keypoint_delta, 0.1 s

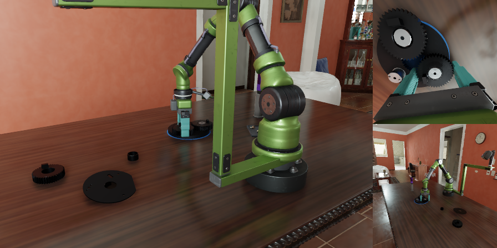R -13 387 1056, 0 100 0, 16 0 -99, 83. Camera 1175, 0 33 94, 100 0 0

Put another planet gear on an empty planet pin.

R500501500498500510502500490
